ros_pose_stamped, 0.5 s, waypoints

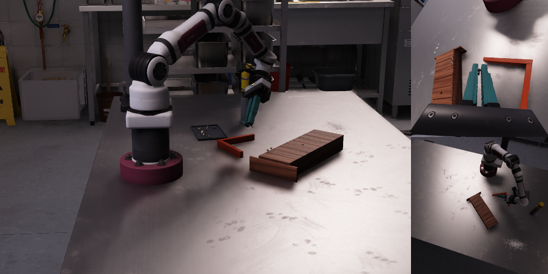R 287 169 92, -30 -72 -63, -52 67 -52, 6. Camera 49 -1636 621, 6 95 -30, 100 -6 -1
pose: {position: {x: 0.2870, y: 0.1687, z: 0.0921}, orientation: {x: 0.197, y: -0.880, z: 0.353, w: 0.248}}
gripper: {position: 0.0060}

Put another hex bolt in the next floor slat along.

pose: {position: {x: 0.3231, y: 0.0978, z: 0.0900}, orientation: {x: 0.387, y: -0.704, z: 0.377, w: 0.461}}
gripper: {position: 0.0000}
